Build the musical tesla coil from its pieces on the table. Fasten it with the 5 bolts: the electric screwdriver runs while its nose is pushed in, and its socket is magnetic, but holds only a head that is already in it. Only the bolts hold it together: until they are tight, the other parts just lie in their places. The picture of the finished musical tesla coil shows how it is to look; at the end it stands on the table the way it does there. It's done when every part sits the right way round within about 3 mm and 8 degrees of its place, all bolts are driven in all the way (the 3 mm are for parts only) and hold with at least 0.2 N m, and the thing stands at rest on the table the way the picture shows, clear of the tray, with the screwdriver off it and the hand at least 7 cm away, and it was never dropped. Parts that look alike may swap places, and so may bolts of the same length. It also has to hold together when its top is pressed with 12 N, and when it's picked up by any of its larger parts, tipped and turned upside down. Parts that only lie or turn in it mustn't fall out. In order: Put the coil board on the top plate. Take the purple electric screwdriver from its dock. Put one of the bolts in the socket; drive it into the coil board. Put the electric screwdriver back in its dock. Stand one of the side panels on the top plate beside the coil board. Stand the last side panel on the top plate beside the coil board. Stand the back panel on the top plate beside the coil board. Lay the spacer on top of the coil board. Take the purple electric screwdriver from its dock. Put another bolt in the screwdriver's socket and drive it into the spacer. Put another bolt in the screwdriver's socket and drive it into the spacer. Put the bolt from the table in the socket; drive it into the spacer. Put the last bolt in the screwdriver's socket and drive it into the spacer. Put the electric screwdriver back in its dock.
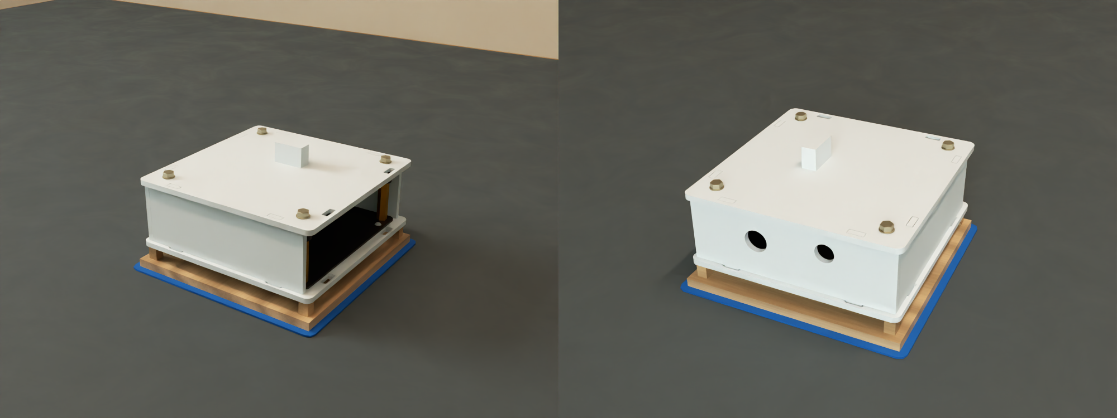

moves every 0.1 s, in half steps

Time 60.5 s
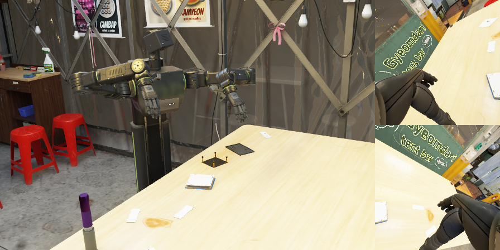C518 R463614661500600500541500409080t513490603i518589604m503589605r489590602l476588586e380586698 L552635695500600500458500591080t513510603i518411604m503410605r489410602l476412586e579605782

R499498501 L499498501
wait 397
B499496504
B498487514
L497498503 B496475528
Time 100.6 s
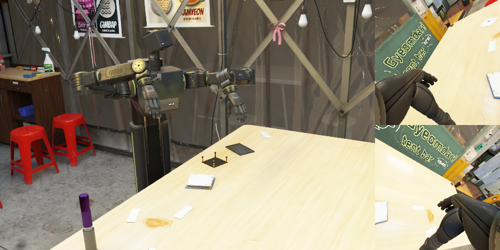C518 R464614660500600500543500410080t513490603i518589604m503589605r489590602l476588586e380586696 L552635697500600500457500590080t513510603i518411604m503410605r489410602l476412586e577605784

B494463540
B493453551
B493445560
B492439566
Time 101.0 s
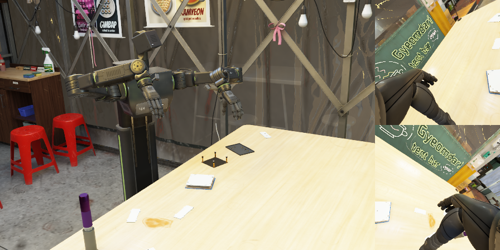C518 R465613658500600500555500417080t513490603i518589604m503589605r489590602l476588586e378586681 L547635707500600500444500583080t513510603i518411604m503410605r489410602l476412586e560605797

B492436569
R499500501 B492435570
B492437568
R499500501 B492441564
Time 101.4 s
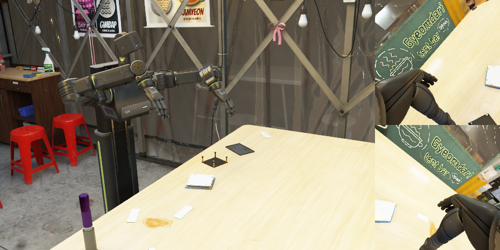C518 R468614655500600500569500428080t513490603i518589604m503589605r489590602l476588586e378586659 L540635718500600500430500571080t513510603i518411604m503410605r489410602l476412586e532605810

B493448557
B494457547
B495467536
B496478524
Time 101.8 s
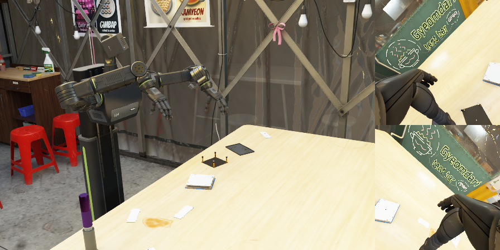C518 R471614652500600501581500441080t513490603i518589604m503589605r489590602l476588586e382586644 L531635726500600500419500559080t513510603i518411604m503410605r489410602l476412586e512605816

B498490511
hold
hold
hold
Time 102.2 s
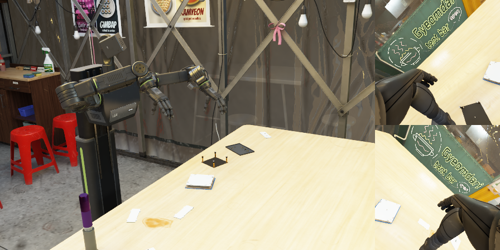C518 R472614653500600500582500443080t513490603i518589604m503589605r489590602l476588586e382586642 L531635728500600500418500557080t513510603i518411604m503410605r489410602l476412586e509605816

hold
hold
hold
hold
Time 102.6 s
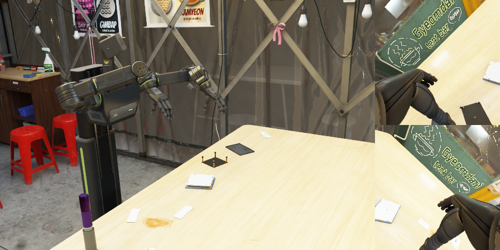C518 R472614652500600500582500442080t513490603i518589604m503589605r489590602l476588586e382586642 L530635728500600500418500557080t513510603i518411604m503410605r489410602l476412586e509605816

hold
hold
hold
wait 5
Li501500500r500513501l500504502
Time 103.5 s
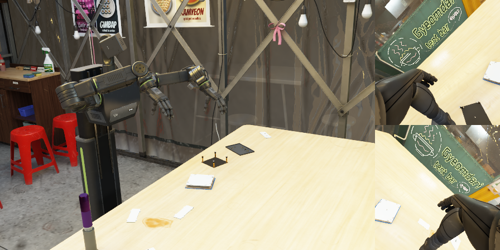C518 R472614652500600500582500442080t513490603i518589604m503589605r489590602l476588586e382586642 L530635728500600500418500557080t513510603i518411604m503410605r489410602l476412586e509605816

Li502500500m501500500r500537494l502524506
Lm502500500r502553471l505549493
Lr502542456l506550470
Ll504530460
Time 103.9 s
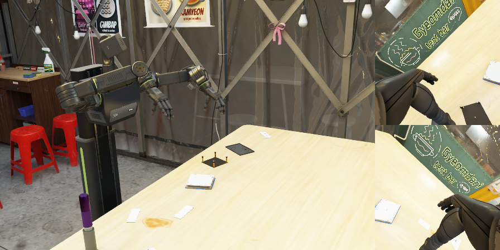C518 R472614652500600500582500442080t513490603i518589604m503589605r489590602l476588586e382586642 L530635728500600500418500557080t513510603i520411604m505410605r490457587l479450588e509605816

Lr501504482l501508473
Ll500500490
Lr500500496l501500496
Lr500499496
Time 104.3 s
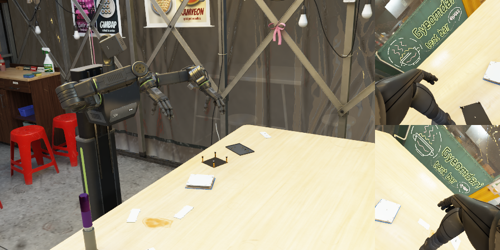C518 R472614652500600500582500442080t513490603i518589604m503589605r489590602l476588586e382586642 L530635728500600500418500557080t513511603i520411604m505410605r492467559l482468553e509605816

Ri501500500r500491501l500498501 Ll500499497
Rm501500500r500464495l502480506 Ll500500499
Ri502500500m502500500r502446473l505455497
Rr502456456l506448474
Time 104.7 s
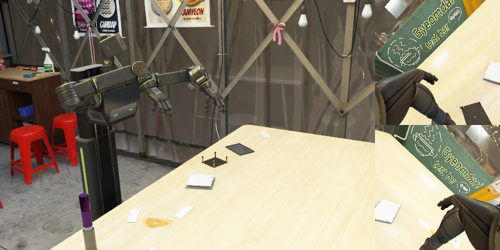C518 R472614652500600500582500442080t513490603i519589604m504589605r489555597l478567591e382586642 L530635728500600500418500557080t513511603i520411604m505410605r492466555l482467550e509605816

Rr502478462l504466460
hold
Rr500500495l500499487
Rr500501496l500500496
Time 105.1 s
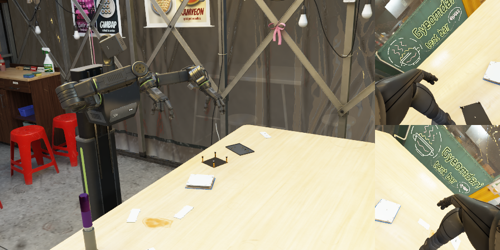C518 R472614652500600500582500442080t513489603i520589604m505589605r491533559l482532552e382586642 L530635728500600500418500557080t513511603i520411604m505410605r492466555l482468550e509605816

Rr500500498
Rr500500498l500501498
Rr500500498
Rr500500499
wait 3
Lt500499500i500503501m500501500
L496504496497500500500t500494501i500509501m500507500
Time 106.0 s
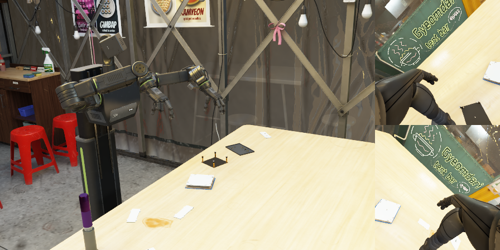C518 R472614652500600500582500442080t513489603i520589604m505589605r491533556l482533550e382586642 L530635728500600500418500557080t513510603i520412605m505411605r492466555l482468550e509605816

L492512486493500501500t500489501i500514501m500512500e502500496
L483526467484500504500t500485501i500512500m500512500
L473542451474500508500t500487500i500511500m500512500
L465554439466500510500t500488500i500511500m500512500
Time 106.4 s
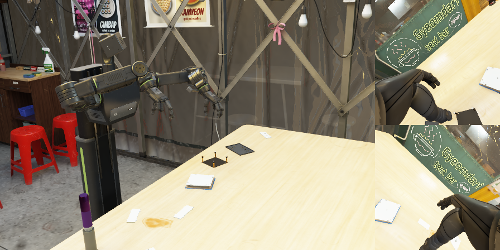C518 R472614652500600500582500442080t513489603i520589604m505589605r491533556l482533550e382586642 L528639722498600491418503557055t513494604i520428606m505426605r492466555l482468550e509606815

L461560435459498511500t500487500i500512500m500512500
L462562439456494514500t500487500i500511500m500512500
L469560449456490514500t500490500i500505500m500511500
L476556462457486516500t500497500i500505500m500505500
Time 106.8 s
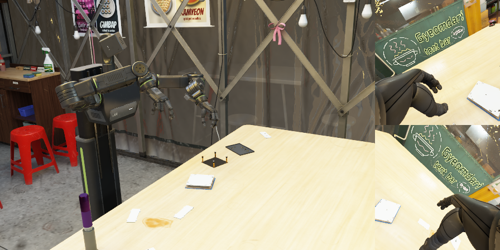C518 R472614652500600500582500442080t513489603i520589604m505589605r491533556l482533550e382586642 L522649712491595469415510552028t513481605i520440606m505440605r492466555l482468550e510615814

L481552474458484517500t500497500m500504500e493552512
L486550488460480518500t500496499i500505499m500503499
L492550500460478518500t501485496i499508498m500508497r500500498l500500498
L498550513463474519500t500499500i501500500m501500500r500501500l500499500
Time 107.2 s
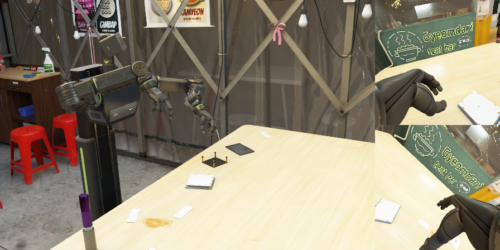C518 R472614652500600500582500442080t513489603i520589604m505589605r491533556l482533550e382586642 L521657709487584448409511541014t513473603i519447604m505446604r492466555l482468549e508623817

L503550524464470517500t500503501i501497501m500498501r500500501
L509550536468468516500r500500501l500500501
L513554546470464515500i500498500
L518558560471462513500
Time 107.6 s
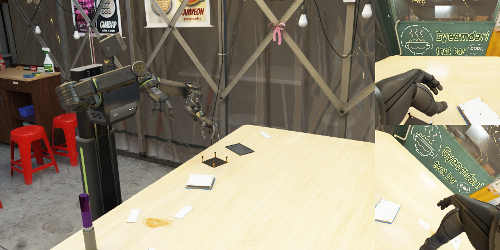C518 R472614652500600500582500442080t513489603i520589604m505589605r491533556l482533550e382586642 L522665714491573432403508522023t513479605i520442605m505443605r492466556l482467550e504631824

L520562574476460512500e467536558
L521566584480460511500
L521566593484460509500
L519568600487460507500
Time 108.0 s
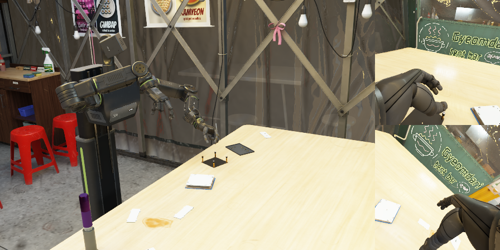C518 R472614652500600500582500442080t513489603i520589604m505589605r491533556l482533550e382586642 L527675727502564423400503499024t513479605i520442605m505443605r492466556l482467550e499637833

L515566607491460505500
L511562608494462503500
L506556604497464503500
L504546586499470501500e476492536
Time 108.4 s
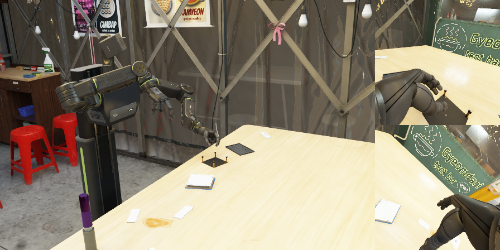C518 R472614652500600500582500442080t513489603i520589604m505589605r491533556l482533550e382586642 L529685743517562423402501479024t513479605i520442605m505443605r492466556l482467550e493638843

L502534567499478501500
L500520541500486500500
L499510523
hold
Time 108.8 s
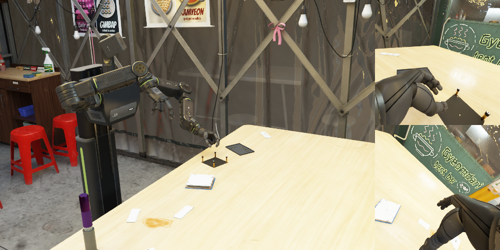C518 R472614652500600500582500442080t513489603i520589604m505589605r491533556l482533550e382586642 L530688750522561424404500472024t513479605i520442605m505443605r492466556l482467550e490637846

hold
hold
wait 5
Re496480507
Re491462514
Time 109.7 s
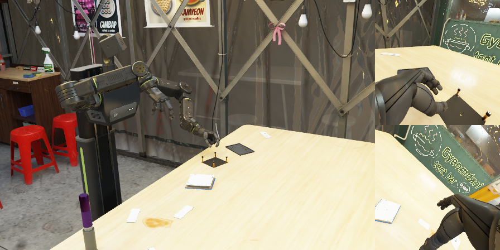C518 R472614652500600500582500442080t513489603i520589604m505589605r491533556l482533550e382586642 L530688750523562425404500471024t513479605i520442605m505443605r492466556l482467550e490637846

Re487448521
Re486444524
hold
hold
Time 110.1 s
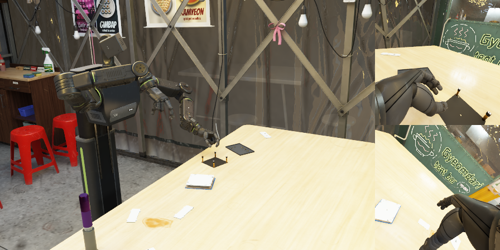C518 R472614653500600500582500443080t513489603i520589604m505589605r491533556l482533550e379578645 L530688750523562425404500471024t513479605i520442605m505443605r492466556l482467550e490637846

hold
hold
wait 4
R500502503t500504501i500494501m500496500
R505510509503498497500t500509501i500488501m500491500e507498502
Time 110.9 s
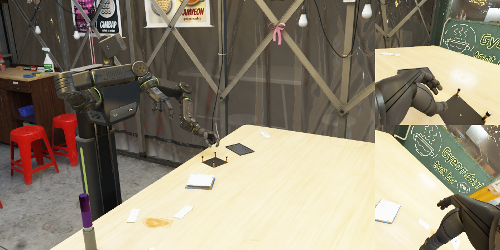C518 R472614653500600500582500442080t513491604i520585605m505587605r491533556l482533550e379577646 L530688750523562425404500471024t513479605i520442605m505443605r492466556l482467550e490637846

R513522520507498496500t500511501i500486501m500488500
R527542535514496492500t500513500i500488500m500488500
R541562547520494489500t500512500i500489500m500488500
R552576556524492488500t500512500i500489500m500488500
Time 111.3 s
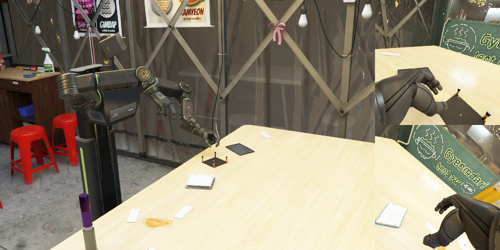C518 R477621658504600508583501444052t513506604i520569606m505572605r491533556l482533550e382578645 L530688750523562425404500471024t513479605i520442605m505443605r492466556l482467550e490637846

R556582560526492487500t500514500i500489500m500488500
R559586563527490485500t500512500i500490500m500488500
R560588564529490484500t500509500i500494500m500495500e554544496
R561590566529490484500t500503500i500497500m500495500
